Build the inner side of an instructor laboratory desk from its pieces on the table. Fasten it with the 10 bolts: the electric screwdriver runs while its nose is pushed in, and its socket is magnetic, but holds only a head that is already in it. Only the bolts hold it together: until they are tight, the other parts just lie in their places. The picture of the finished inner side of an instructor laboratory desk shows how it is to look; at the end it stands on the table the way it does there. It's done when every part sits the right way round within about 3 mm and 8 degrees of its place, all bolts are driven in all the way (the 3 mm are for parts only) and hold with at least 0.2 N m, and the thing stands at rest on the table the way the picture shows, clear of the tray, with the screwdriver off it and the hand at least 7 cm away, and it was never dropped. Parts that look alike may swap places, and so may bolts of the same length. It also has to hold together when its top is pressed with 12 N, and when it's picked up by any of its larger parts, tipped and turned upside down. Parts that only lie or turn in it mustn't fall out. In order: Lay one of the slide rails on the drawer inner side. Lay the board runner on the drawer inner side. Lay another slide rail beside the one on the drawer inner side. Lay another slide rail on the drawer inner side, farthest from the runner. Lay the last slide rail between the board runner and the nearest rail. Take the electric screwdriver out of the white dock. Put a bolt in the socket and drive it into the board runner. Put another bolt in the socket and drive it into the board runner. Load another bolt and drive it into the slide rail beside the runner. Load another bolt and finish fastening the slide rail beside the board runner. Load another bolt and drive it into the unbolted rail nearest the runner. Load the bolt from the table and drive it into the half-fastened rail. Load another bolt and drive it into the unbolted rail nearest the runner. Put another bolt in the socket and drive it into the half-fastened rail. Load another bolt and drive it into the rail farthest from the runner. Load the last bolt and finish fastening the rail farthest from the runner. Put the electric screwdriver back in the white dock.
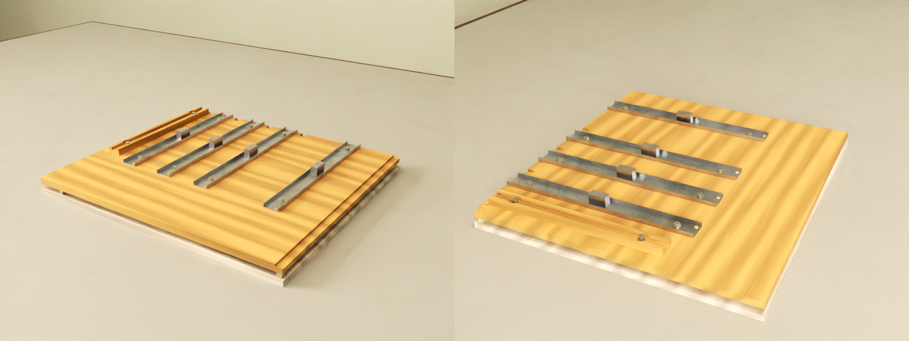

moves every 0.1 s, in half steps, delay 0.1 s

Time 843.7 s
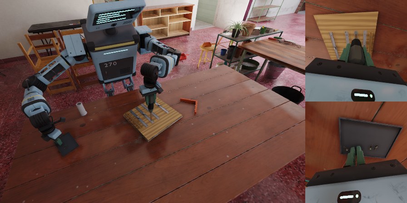C541 R354692374500600500592500461006e312628438 L494647412499600500409499458034e531605479

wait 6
Le477572494
hold
hold
hold
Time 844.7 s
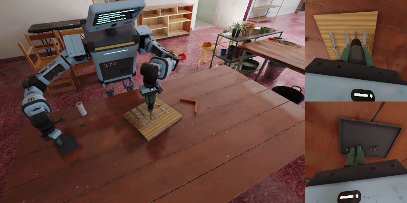C541 R354692374500600500592500461006e312628438 L494646412499600500409499459034e528614478

hold
hold
hold
R503500502 L500500500
R507498507 L500506500
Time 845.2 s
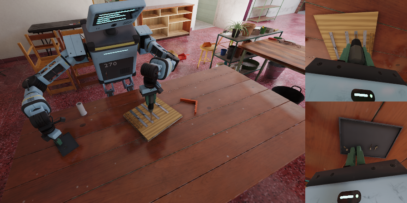C541 R354692374500600500592500461006e312628438 L494647412499600500409499458034e528614478

R509498511 L500510500
R508500510 L499510502
R505502506 L499508502
R503502502500500500514 L500508500
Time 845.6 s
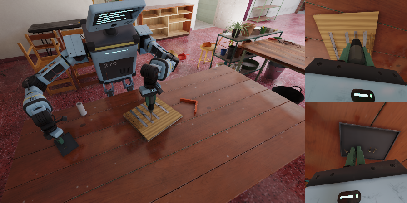C541 R356692376500600500592500461006e312628438 L494648412500600500409499458034e528615478

R500502500500500500504
R500500500
hold
L500508500
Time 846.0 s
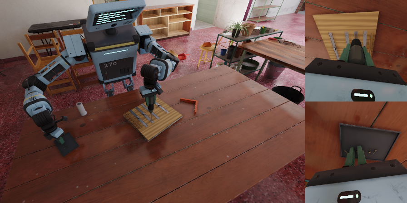C541 R356692376500600500592500461010e312628438 L494649412499600500409499458034e528615478

R499500494
R497500490
R495500489
R495500487
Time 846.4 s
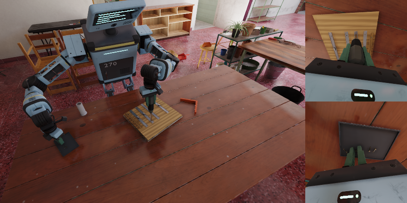C541 R356692375500600500592500461010e312628438 L494649412499600500409499458034e528615478

R496502488 L500508500
R497502493
R498502496
R500502497500500500490
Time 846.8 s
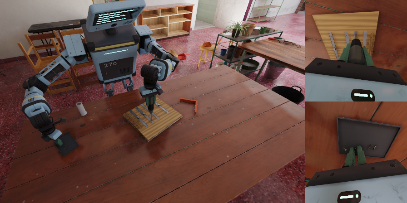C541 R355692373500600500592500461010e313628437 L494649412499600500409499458034e528615478

hold
L500508500
hold
hold
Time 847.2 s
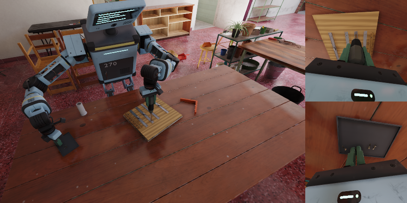C541 R355692373500600500592500461006e313629437 L494649412499600500409499458034e528615478

hold
hold
L500508500
hold
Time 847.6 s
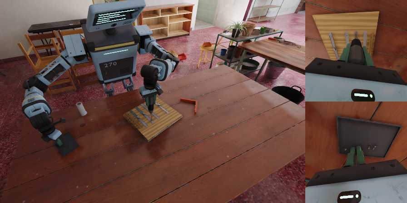C541 R355692373500600500592500461006e313629437 L494649412499600500409499458034e528615478

hold
L500508500
hold
hold
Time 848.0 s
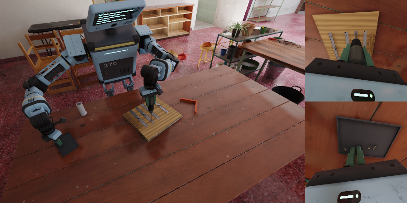C541 R355692373500600500592500461006e313629437 L494649412499600500409499458034e528616478

L500508500
hold
L500508500
hold
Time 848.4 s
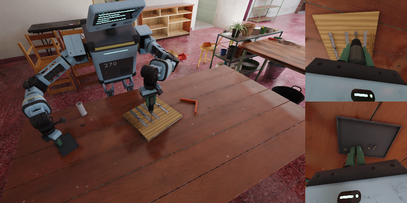C541 R355692373500600500592500461006e313629437 L494650412499600500409499458034e528616478

L500508500
hold
L500508500
hold
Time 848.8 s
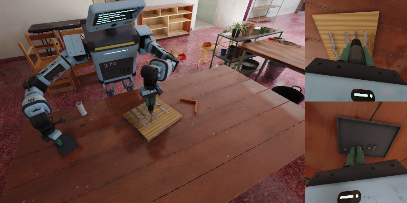C541 R355692373500600500592500461006e313629437 L494650412499600500409499458034e528616478

L500510500
hold
hold
hold
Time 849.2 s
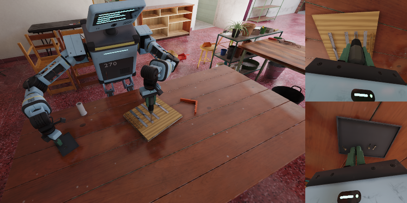C541 R355692373500600500592500461006e313629437 L494650412499600500409499458034e528616478

hold
hold
hold
hold
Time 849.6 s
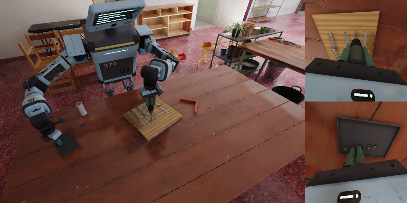C541 R355692373500600500592500461006e313629437 L494650412499600500409499458034e528616478

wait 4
Le455578495
hold
hold
hold
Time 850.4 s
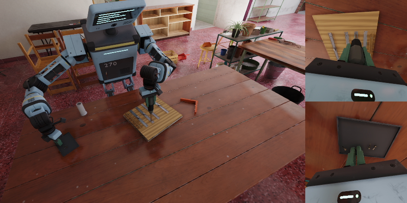C541 R355692373500600500592500461006e313629437 L494650412500600500409500459034e522624477

hold
hold
hold
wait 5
R498502499500500500514 L500506500
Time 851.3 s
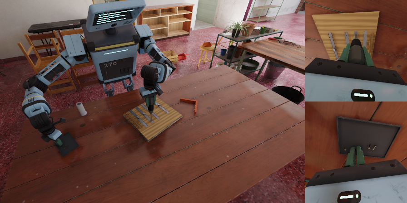C541 R355692373500600500592500461006e313629437 L494650412500600500409499458034e522625477

R498502499500500500504 L498494499e506492499
R497502500 L497478500e510478497
R499502502 L492458504499502504500e514466498
R500500503 L481436509499504512500e516456499
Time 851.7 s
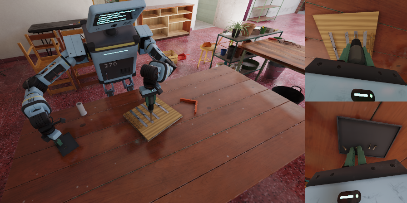C541 R354692373500600500592500461010e313629437 L493647412499600500409499459034e523623477

R500488503 L469444517496508519500e521464505
R500472503500504500506 L455458522494510525500e527476514
R504458501500518500500 L447470527495512528500e530484516
R510456500500534500511 L444480527494512530500e531490519
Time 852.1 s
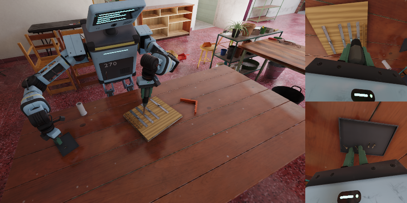C541 R355688373500600500591500458016e312627437 L486636416483599497408483465034e528616478

R514466498500546500500 L444482527491512530500e531494522
R515476493500554500510 L444480527491512530500
R516486494500556500500 L445482530491512530500e515522518
R517484493500554500510 L445478530490512532500
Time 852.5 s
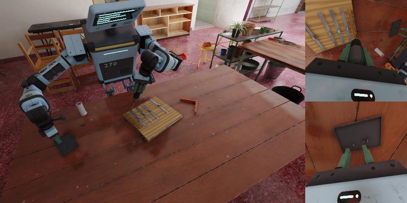C541 R358681372500600500570500428036e313626436 L473633422461592494411461475034e533615482

R517482493500554500500 L446476528489510529500
R516482494500556500510 L451480524490510528500
R515484496500556500500 L464486516492508521500
R517484497500554500510 L478492511495504514500
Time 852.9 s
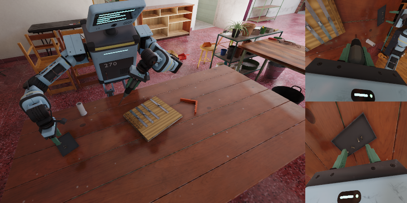C541 R361677371500600500534500406056e316627434 L462629428442581491420442485034e535622485

R516482494500554500500 L488494506
R517480493500556500510 L496496502499500502500
R517482493500556500500 L500498500
R516482494500554500510
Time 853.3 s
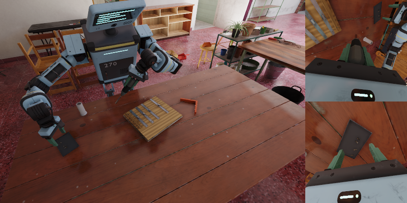C541 R365673370500600500492500400077e320628432 L460628429439579490422438487034e534624486

R516480494500554500500
R516482494500554500510
R516484494499554502500
R517484497500550500503
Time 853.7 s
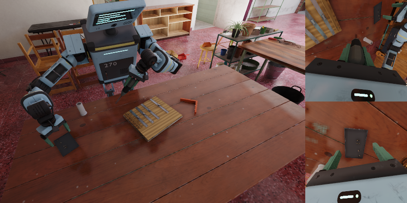C541 R369669368500600500452500412097e323629429 L460628429439579490422439487034e535624486

R512488496500538500500
R507494497500524500500e505490493
R504498498500512500500
R500498500
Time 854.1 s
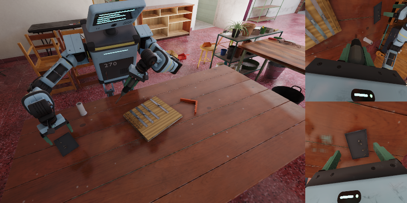C541 R371667367500600499432500427100e326628428 L460628429439579490422439487034e535624486

hold
hold
hold
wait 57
R500500500500500500494
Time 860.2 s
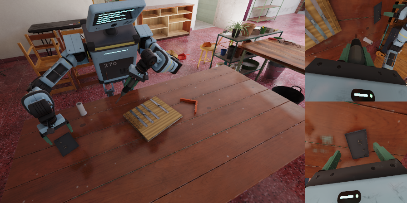C541 R371667368500600499431500427100e326628428 L460628429439579490422439487034e535624486

R497502500500492500500
R493504503500478500487
R489506505500462500500
R487510505500450500488
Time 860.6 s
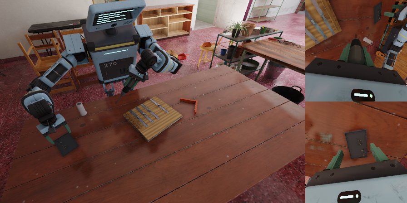C541 R371668368500600500440500420082e325628428 L460628429439579490422439487034e535624486

R484512506500444500500
R484512506500442500490
R484510506500442500500
R484510506500442500491
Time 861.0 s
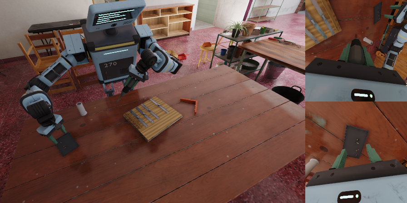C541 R367670369500600499479500402060e321626430 L460628429439579490422439487034e535624486

R484512506500442500500
R485512504500442500490
R485512504500442500500
R485510504500442500491
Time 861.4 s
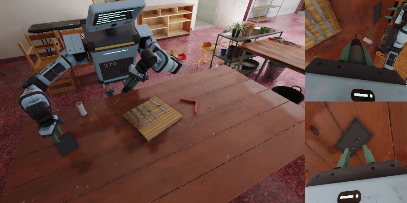C541 R364673370500600499524499403041e318625432 L460628429439579490422439487034e535624486

R485512504500440500500
R485512504500440500491
R483512503500442500500
R483510503500442500494
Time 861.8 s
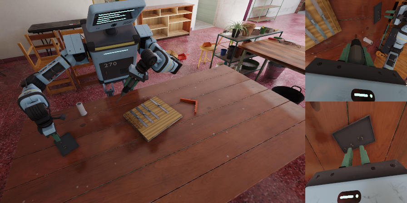C541 R360675371500600499564499423022e315624433 L460628429439579490422439487034e535624486

R485510504500442500500
R484510506500442500495
R485516504500446500500
R486522502500452500500
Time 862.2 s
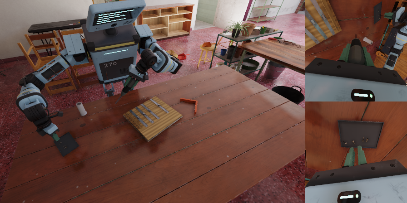C541 R357678372500600499591499458011e313623435 L460628429439579490422439487034e535624486

R490528503500466500500
R496530502
R497522500
R500508500500500500500
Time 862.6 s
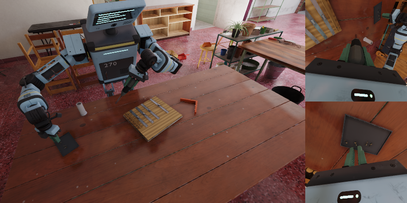C541 R355684372500600500597500477011e312624436 L460628429439579490422439487034e535624486

hold
R500500500
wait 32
R500506503
R501518506500504500500
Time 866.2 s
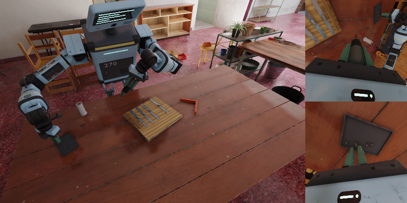C541 R355684372500600499597500477011e312624436 L460628429439579490422439487034e535624486

R501526506500506500500
R500528503500504500500
R500524500500502500500
R500518500
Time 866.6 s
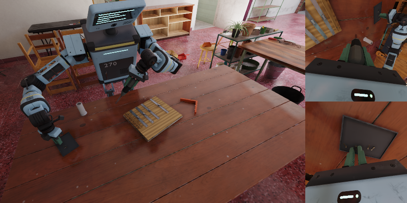C541 R355690373500600500596500474011e312626437 L460628429439579490422439487034e535624486

R502510501
hold
R500500500500500500496
hold
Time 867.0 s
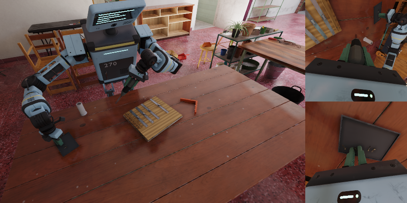C541 R355692373500600500596500473011e313627437 L460628429439579490422439487034e535624486

R500500500
R500500500500500500497
hold
hold
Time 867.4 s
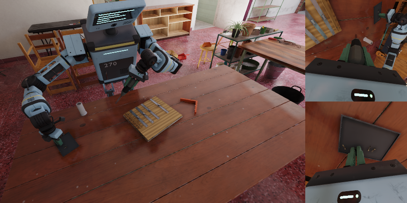C541 R355692373500600500596500473006e313627437 L460628429439579490422439487034e535624486

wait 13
R502500504
R504500508
R504500508
R504500505500500500505
R502500501500500500504
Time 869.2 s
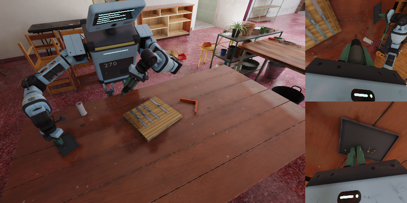C541 R356692374500600500596500473006e312626437 L460628429439579490422439487034e535624486

hold
hold
hold
R500500497
R497500493
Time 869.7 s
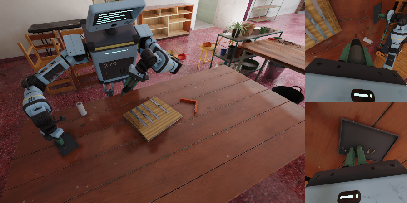C541 R356692374500600500596500473010e312627437 L460628429439579490422439487034e535624486

R497500493
R499502494
hold
R498502499500500500490
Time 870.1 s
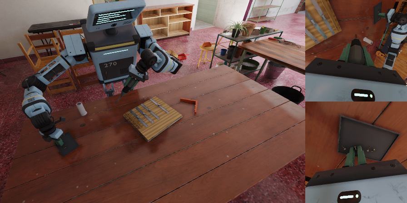C541 R356692373500600500596500473011e313627437 L460628429439579490422439487034e535624486

hold
hold
hold
hold
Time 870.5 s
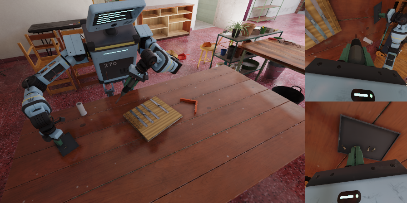C541 R355692373500600500596500473002e313627437 L460628429439579490422439487034e535624486

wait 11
R502494501
R502478501
R504460505498502499500
R512444511501508496500
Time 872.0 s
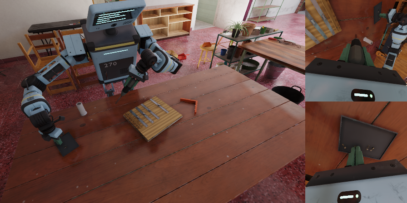C541 R356689373500600500596500473002e313626437 L460628429439579490422439487034e535624486

R528444522504514491500
R550462537505522486500
R564482548505528482500
R568490550507530480500
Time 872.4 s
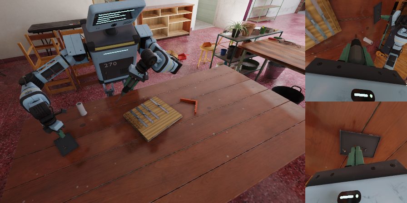C541 R364679379508600501592493461002e310623438 L460628429439579490422439487034e535624486

R569490551509530480500
R570490549509530480500
R572492550509530480500
R572490550512530479500
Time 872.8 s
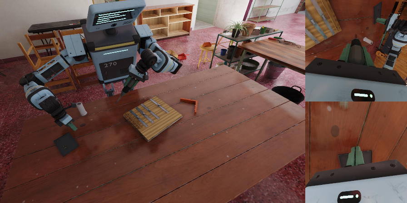C541 R379677390524597503578483440002e309624439 L460628429439579490422439487034e535624486

R571490552514528480500
R570488549514528480500
R570488549515528481500
R570488549518528481500
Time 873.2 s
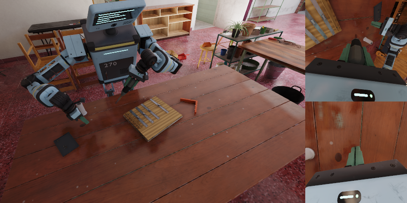C541 R395675401539592506560479423002e309627440 L460628429439579490422439487034e535624486

R568488550518528481500
R568488550518528481500
R567490551518526481500
R565490550520524482500
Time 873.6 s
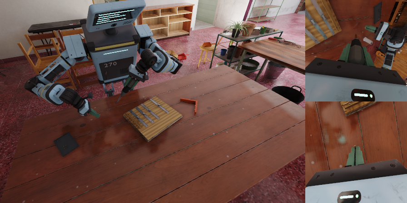C541 R411672412553584508539484409002e312632440 L460628429439579490422439487034e535624486

R563490549521524483500
R563488546521524483500
R555490541518520485500
R540494530512514489500
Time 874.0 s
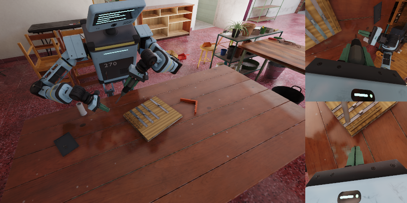C541 R425670423565576510521495402002e316639441 L460628429439579490422439487034e535624486

R525496517509508494500
R510498507
hold
hold
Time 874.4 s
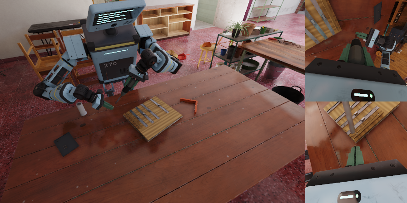C541 R429669426568572511516500401002e319642441 L460628429439579490422439487034e535624486

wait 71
R503496500
R508486499
R514478498
R518476498
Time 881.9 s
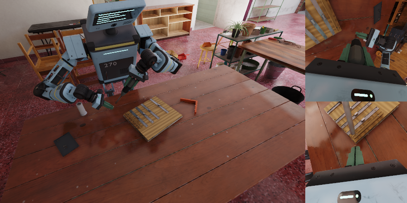C541 R430668426568572511516500401002e320642440 L460628429439579490422439487034e535624486

R517476500
R514480500
R512486501
R509488501
